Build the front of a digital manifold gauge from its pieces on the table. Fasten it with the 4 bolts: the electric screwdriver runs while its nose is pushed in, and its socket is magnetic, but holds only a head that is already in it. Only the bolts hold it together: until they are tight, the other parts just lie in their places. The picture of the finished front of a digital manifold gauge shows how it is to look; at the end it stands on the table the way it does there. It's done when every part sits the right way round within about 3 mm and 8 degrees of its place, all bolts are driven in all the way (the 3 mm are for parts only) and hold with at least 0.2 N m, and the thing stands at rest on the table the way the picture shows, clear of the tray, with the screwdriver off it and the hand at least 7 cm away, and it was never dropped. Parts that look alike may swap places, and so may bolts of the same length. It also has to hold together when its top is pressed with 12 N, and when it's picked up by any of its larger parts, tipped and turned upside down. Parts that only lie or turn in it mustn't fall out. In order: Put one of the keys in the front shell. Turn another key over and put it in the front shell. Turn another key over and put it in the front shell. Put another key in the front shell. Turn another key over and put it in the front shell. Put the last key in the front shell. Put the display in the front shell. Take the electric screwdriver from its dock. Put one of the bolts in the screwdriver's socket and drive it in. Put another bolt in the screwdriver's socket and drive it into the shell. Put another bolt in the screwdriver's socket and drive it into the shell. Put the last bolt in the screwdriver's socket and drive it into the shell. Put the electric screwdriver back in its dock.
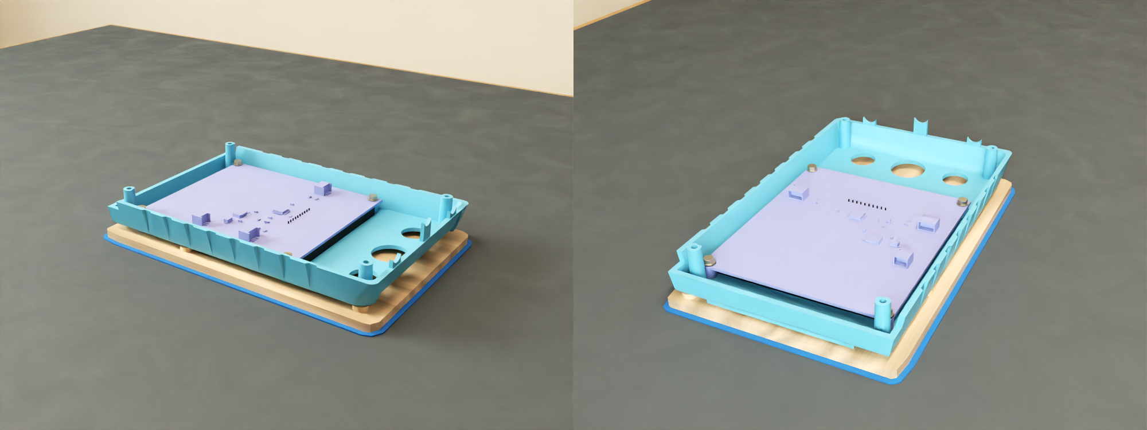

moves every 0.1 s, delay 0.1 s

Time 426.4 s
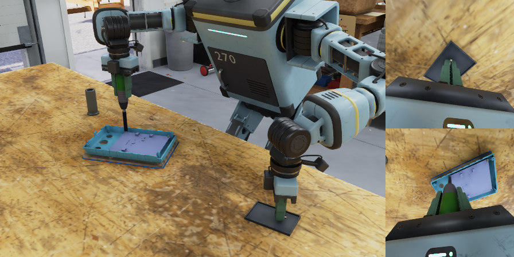C525 R443610537500600499590500456034e422565611 L550648429500600500487500401003e617573462

R500505500
R500505500
R500506500
hold
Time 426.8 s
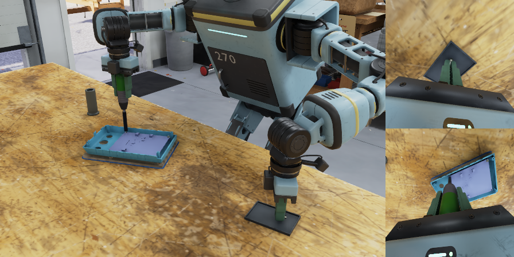C525 R443610537500600499590500456034e422565611 L550648429500600500487500401003e617573462

hold
R500505500
hold
R500506500
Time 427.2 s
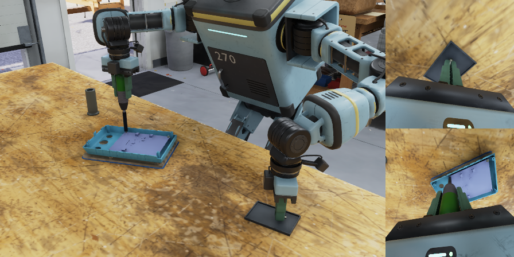C525 R443610537500600499590500456034e422565611 L550648429500600500487500401003e617573462

hold
hold
hold
R500506500
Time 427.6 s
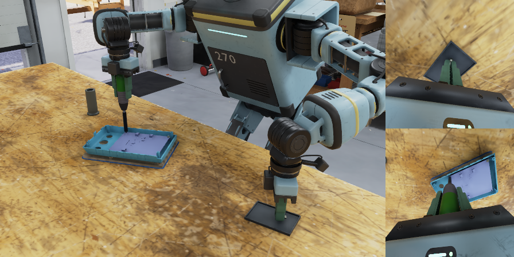C525 R443610537500600499590500456034e422565611 L550648429500600500487500401003e617573462

hold
hold
hold
hold
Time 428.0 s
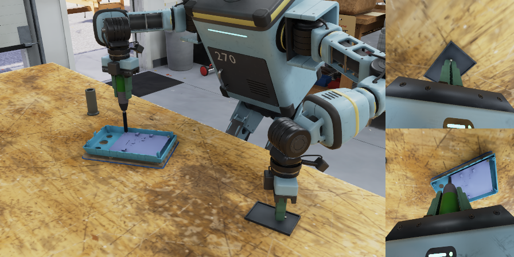C525 R443611537500600499590500456034e422566611 L550648429500600500487500401003e617573462

R500506500
hold
hold
hold
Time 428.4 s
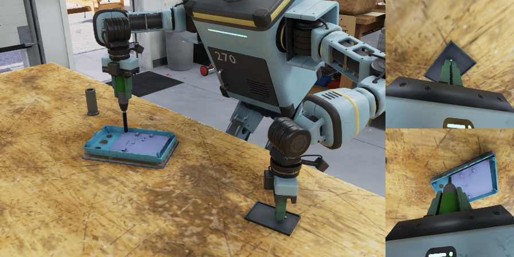C525 R443611537500600499590500456034e422566611 L550648429500600500487500401003e617573462

hold
hold
R500506500
hold
